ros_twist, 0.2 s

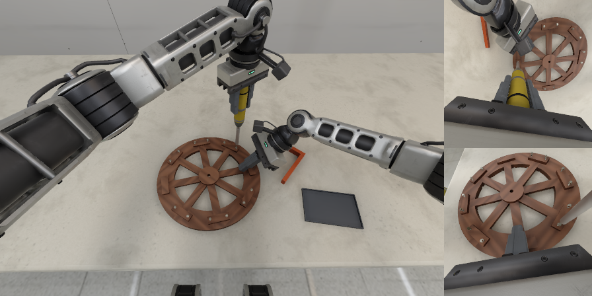R 433 -65 26, -15 66 -74, 97 23 0, 0. L 508 -47 203, 1 0 -100, -60 80 0, 30. Base. Head 0 53. Camera 113 0 545, 60 0 -80, 0 -100 0

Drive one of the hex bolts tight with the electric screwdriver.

right_twist: {linear: {x: 0.000, y: 0.000, z: 0.000}, angular: {x: 0.00, y: 0.00, z: 0.00}}
right_gripper: {position: 0.000}
left_twist: {linear: {x: 0.001, y: 0.005, z: -0.023}, angular: {x: 0.00, y: 0.00, z: 0.00}}
left_gripper: {position: 0.020}
cmd_vel: {linear: {x: 0.000, y: 0.000}, angular: {z: 0.00}}
head: {pan: 0.00, tilt: 0.00}
